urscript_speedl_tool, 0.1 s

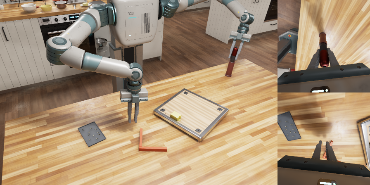R -33 743 796, -5 99 -15, 98 8 20, 19. L 652 670 1347, -21 94 -28, 82 1 -58, 32. Camera 820, 0 58 81, 100 0 0

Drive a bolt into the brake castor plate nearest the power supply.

speedl(in_tool([-0.026, -0.224, 0.050, 0.03, -0.13, 0.59]), a=5) # right
rq_move(222) # right
speedl(in_tool([0.000, 0.000, 0.000, 0.00, 0.00, 0.00]), a=5) # left
rq_move(211) # left
